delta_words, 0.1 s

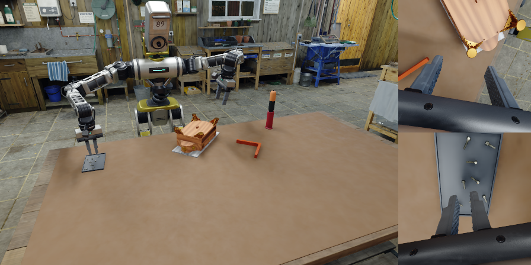R -508 592 1018, 1 100 0, -86 1 -51, 17. L 112 407 1237, -20 98 9, -40 -16 90, 63. Base. Camera 1407, 0 44 90, 100 0 0

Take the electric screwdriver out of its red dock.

R up 1 tipaway 0 close 6 L right 44 up 12 away 27 tipaway 1 ccw 11 tipright 3 close 3 B500500500
